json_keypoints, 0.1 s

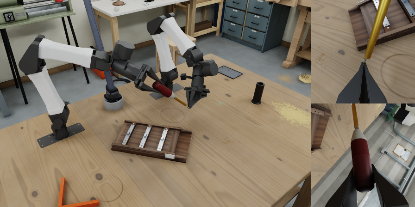R 316 62 237, 76 54 -35, -19 71 68, 35. L 337 212 95, 46 -49 -74, -89 -25 -39, 2. Camera 1027 -464 782, -67 47 -58, 59 81 -2
{"right": {"points": [224.5, -3.0, 279.2, 321.3, 42.6, 218.4, 310.8, 81.5, 255.5]}, "left": {"points": [281.7, 270.2, 183.9, 327.0, 209.1, 90.5, 346.5, 214.6, 99.0]}}

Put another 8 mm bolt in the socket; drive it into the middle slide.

{"right": {"points": [224.4, -3.2, 279.0, 320.7, 44.3, 219.9, 311.1, 79.7, 253.7]}, "left": {"points": [281.7, 270.2, 183.9, 327.9, 209.4, 90.9, 345.6, 214.4, 98.6]}}
